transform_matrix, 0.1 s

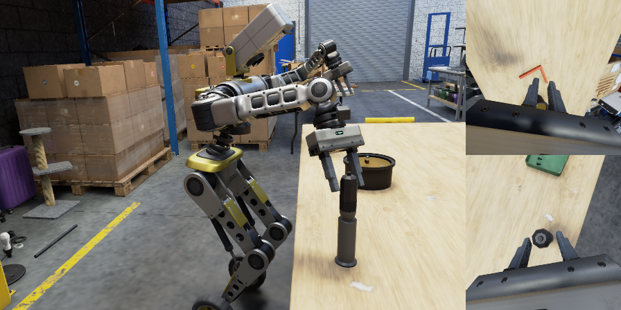R 543 -540 186, 35 -34 -87, -70 -71 0, 50. L 407 299 274, 43 0 -90, 90 0 43, 19. Base. Camera 649 -1258 467, -44 85 -28, 89 45 -6
right matrix: 0.621 -0.703 0.346 0.543 -0.615 -0.711 -0.340 -0.540 0.486 -0.002 -0.874 0.186; gripper: 0.050
left matrix: -0.002 0.904 0.427 0.407 1.000 0.003 -0.001 0.299 -0.002 0.427 -0.904 0.274; gripper: 0.019
base: 0.000 0.000 0.000

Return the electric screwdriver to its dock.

right matrix: 0.621 -0.704 0.345 0.536 -0.616 -0.710 -0.340 -0.532 0.484 -0.002 -0.875 0.205
